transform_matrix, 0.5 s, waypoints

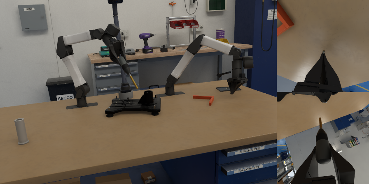R 284 -53 1045, 83 29 -48, -20 95 23, 37. L 319 612 797, 25 -9 -96, -24 96 -15, 1. Camera 1686 -300 1251, -94 22 -26, 24 97 -6
right matrix: -0.527 -0.202 0.826 0.284 0.093 0.952 0.292 -0.053 -0.845 0.230 -0.483 1.045; gripper: 0.037
left matrix: -0.940 -0.236 0.245 0.319 -0.265 0.960 -0.094 0.612 -0.213 -0.153 -0.965 0.797; gripper: 0.001

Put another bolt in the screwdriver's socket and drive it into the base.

right matrix: -0.526 -0.201 0.826 0.284 0.094 0.952 0.292 -0.053 -0.845 0.231 -0.482 1.045; gripper: 0.027
left matrix: -0.869 -0.384 0.311 0.433 -0.470 0.837 -0.280 0.455 -0.153 -0.390 -0.908 0.811; gripper: 0.000
